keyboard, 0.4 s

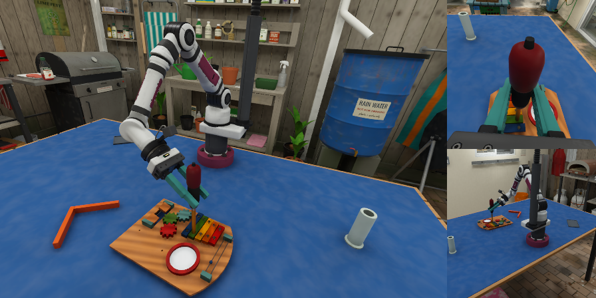R -36 331 381, 73 50 -46, -53 0 -84, 29. Camera 485, 3 46 89, 100 -7 0

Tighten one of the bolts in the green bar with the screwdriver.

> d4 r4 w3 k1 j1 x10
